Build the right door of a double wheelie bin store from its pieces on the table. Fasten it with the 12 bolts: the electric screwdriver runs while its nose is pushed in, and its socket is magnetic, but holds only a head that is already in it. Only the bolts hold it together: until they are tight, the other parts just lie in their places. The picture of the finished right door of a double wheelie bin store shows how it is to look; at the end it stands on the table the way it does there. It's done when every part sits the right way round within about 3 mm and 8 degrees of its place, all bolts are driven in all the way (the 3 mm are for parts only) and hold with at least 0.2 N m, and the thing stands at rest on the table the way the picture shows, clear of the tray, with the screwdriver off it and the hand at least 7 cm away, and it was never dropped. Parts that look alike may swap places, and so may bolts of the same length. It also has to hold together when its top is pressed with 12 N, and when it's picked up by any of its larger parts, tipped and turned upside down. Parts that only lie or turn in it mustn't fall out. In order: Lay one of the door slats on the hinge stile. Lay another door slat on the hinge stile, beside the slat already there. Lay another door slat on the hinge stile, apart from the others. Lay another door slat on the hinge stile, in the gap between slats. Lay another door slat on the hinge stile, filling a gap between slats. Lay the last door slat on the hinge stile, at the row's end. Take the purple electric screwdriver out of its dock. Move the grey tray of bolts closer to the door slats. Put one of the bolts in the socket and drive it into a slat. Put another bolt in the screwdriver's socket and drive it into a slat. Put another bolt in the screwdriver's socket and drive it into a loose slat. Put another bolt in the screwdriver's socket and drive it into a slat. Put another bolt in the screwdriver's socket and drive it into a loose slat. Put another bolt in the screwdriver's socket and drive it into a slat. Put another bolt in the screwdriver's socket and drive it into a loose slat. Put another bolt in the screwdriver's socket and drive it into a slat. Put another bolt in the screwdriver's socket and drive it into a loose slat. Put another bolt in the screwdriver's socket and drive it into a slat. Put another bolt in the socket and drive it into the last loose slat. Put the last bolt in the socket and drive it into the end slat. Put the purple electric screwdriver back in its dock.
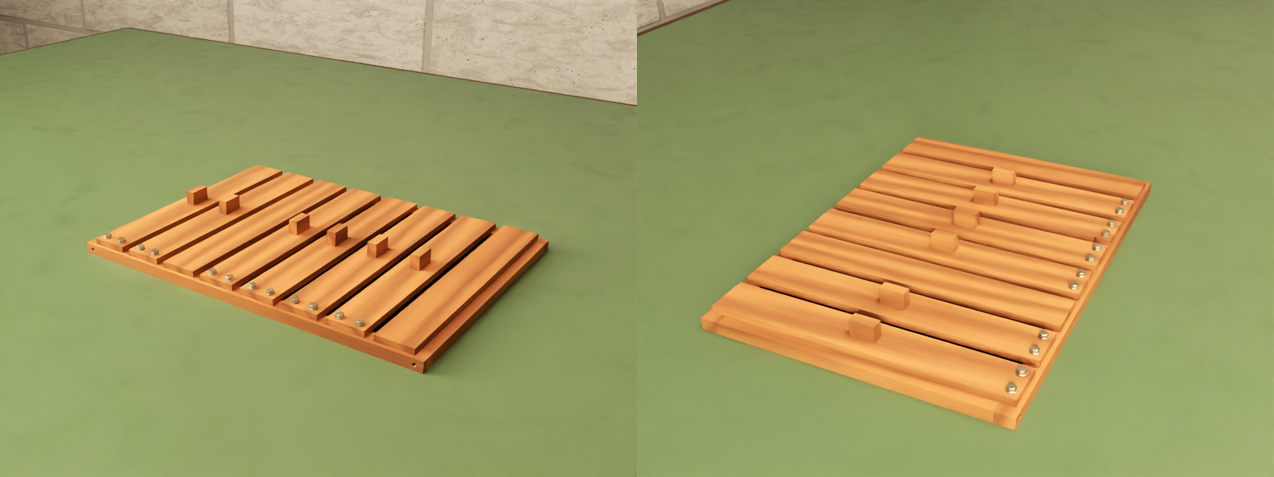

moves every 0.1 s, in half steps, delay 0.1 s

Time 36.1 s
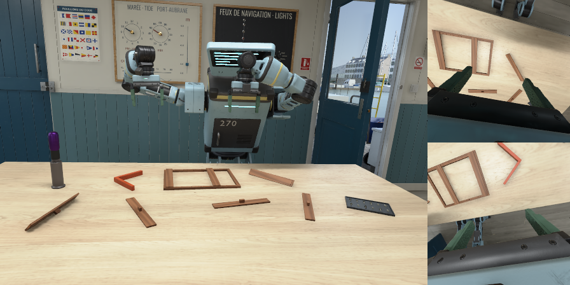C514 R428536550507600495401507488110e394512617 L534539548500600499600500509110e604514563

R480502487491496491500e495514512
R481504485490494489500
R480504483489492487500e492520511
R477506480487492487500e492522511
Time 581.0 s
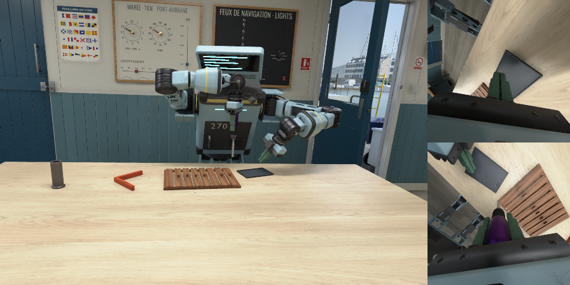C514 R527560556500600500465500406034e450509554 L559598561449582527555555437002e650546590

R522494500500498500500 L489500492542430495500e506496508
R522494500499496498500 L491502491545432496500
R521496501 L491502491547432496500
R521496501500498500500e521492503 L489502492547434496500
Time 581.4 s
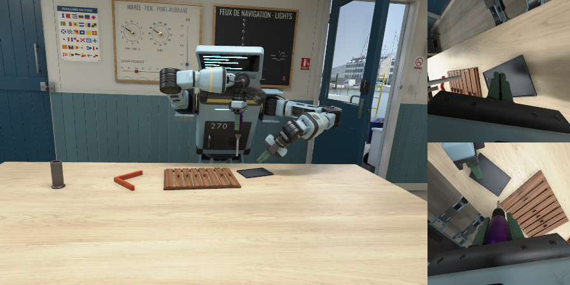C514 R531559556501600500467500406034e453508554 L557598559440576525575564485002e651545591

R522494500500496500500 L489502492549436496500e505496506
R522492500 L491502491552438496500
R522492500500498500500 L490502489553438498500
R521496501500496500500 L489504492555440499500
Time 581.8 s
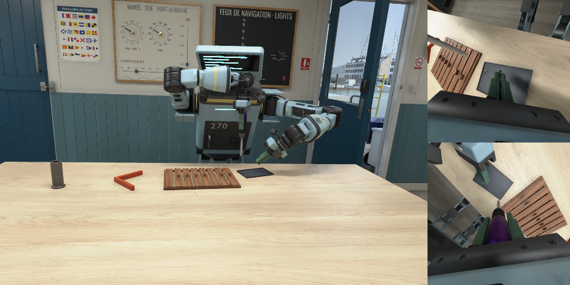C514 R536558556501600500469500405034e458507554 L555599557431569521570556544002e652545593

R522496500 L489502492556442501500e504498503
R520500499500498500500 L489502492559444502500
R520504499500498500500 L489500492561444501500
R515506499 L490500494561446501500
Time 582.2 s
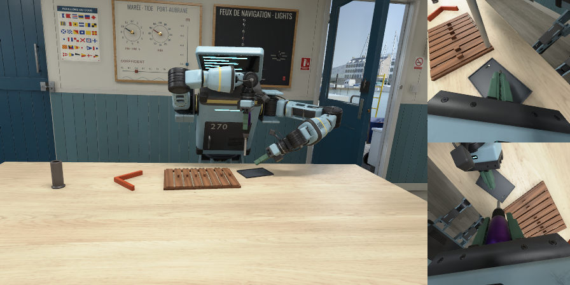C514 R541559556500600500471500404034e463508554 L552599555421560517536522591002e653546593

R509510500 L488500495562450503500
R504510500 L480502496555458504500
R503512501 L469504496539472503500e487498482
R501512502 L461504497521484501500
